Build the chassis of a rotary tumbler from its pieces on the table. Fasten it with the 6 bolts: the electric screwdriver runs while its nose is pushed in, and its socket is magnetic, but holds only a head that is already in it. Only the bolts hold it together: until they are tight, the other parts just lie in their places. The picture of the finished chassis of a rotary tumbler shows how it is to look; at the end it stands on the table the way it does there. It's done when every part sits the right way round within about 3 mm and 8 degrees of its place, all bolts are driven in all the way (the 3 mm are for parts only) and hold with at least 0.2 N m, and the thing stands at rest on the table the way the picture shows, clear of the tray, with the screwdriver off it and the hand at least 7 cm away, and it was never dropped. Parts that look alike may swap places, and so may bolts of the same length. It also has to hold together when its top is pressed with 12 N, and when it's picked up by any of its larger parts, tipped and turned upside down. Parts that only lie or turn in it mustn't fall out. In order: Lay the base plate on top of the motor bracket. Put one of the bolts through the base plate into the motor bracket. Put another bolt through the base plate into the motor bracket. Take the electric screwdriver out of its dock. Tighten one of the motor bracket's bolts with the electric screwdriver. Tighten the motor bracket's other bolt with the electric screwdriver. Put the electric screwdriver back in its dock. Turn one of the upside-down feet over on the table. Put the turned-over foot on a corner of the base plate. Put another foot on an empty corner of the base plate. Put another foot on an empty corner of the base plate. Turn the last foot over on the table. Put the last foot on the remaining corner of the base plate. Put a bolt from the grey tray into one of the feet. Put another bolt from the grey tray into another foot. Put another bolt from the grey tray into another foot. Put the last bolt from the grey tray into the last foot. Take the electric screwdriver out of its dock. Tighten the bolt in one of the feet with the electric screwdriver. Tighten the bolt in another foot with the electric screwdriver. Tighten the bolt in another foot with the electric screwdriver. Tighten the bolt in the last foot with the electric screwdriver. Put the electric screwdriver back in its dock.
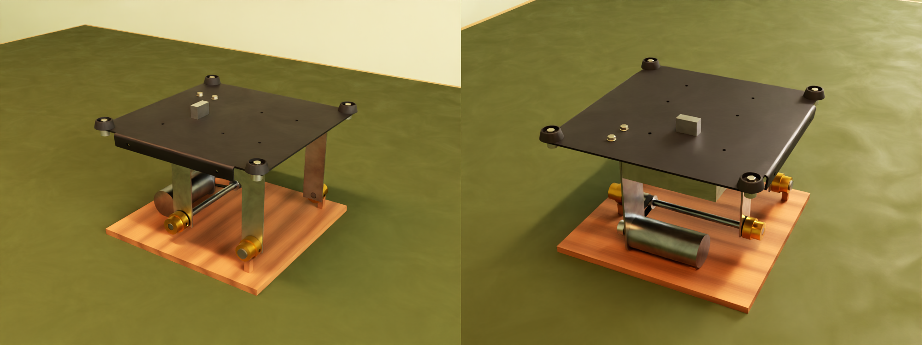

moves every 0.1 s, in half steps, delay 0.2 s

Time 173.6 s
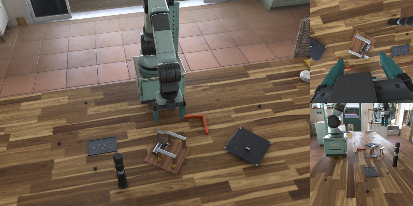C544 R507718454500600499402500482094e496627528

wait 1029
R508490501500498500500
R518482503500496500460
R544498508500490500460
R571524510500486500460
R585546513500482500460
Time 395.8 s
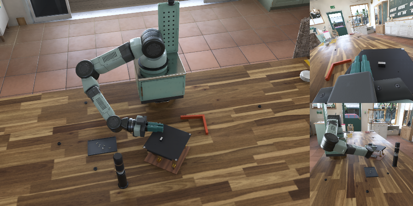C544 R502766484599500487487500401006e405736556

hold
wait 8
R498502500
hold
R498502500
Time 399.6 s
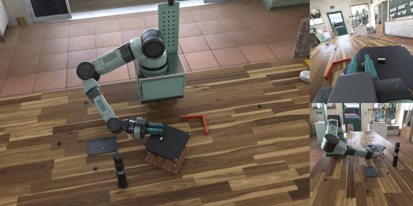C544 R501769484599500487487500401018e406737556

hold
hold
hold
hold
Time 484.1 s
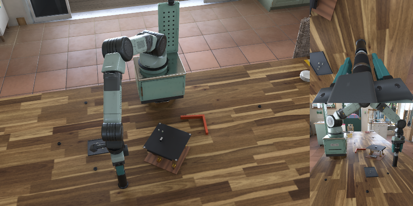C544 R454767430500600499523499403048e458664499

hold
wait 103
R500488500
R502468500
R502438498
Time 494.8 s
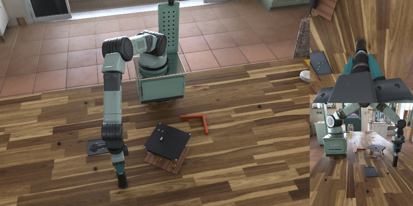C544 R454767430500600499523499403037e458664499

R500412498
R498398500
R500400502
R518412520500504500500
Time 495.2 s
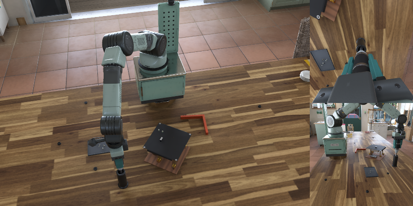C544 R454752430500600499523499403037e459656504

R539432541500512500500
R557454561500518500500
R568474574502520500500
R574484580502522500500
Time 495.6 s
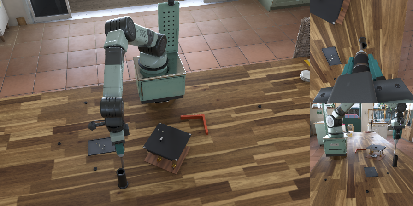C544 R460735436500600499517499401037e464643513

R571486582500524500500
R569486586500524500500
R569486588502524500500
R561486589502522500500
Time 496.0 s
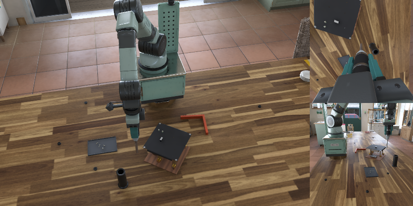C544 R476732454500600499500499400037e474630526

R559488591500522498500
R553490589500522498500
R549494584502522500500
R537502565502518500500
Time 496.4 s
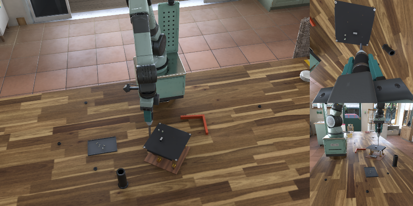C544 R490730473500600499482499402037e482621540

R523508540502510500500
R510508519
R503502506500502500500
hold
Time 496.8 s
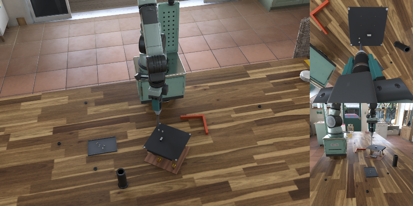C544 R497731485500600500472500404037e486619546

hold
hold
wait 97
R500502500
R500510502
